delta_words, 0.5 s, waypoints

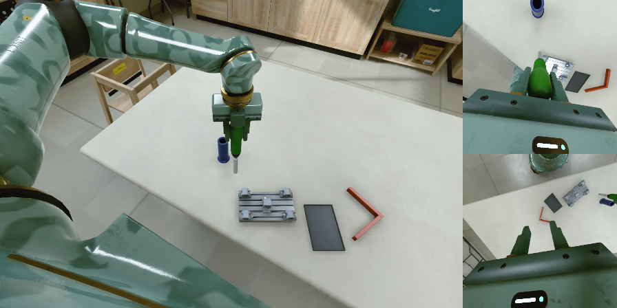R 326 139 124, 0 100 1, -87 0 50, 39. L 13 444 406, 0 100 0, 100 0 4, 36. Base. Camera 718, 0 79 61, 100 0 0

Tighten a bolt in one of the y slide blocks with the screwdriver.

R right 0 tipaway 0 L right 4 down 17 near 12 cw 2 close 10 B500500500
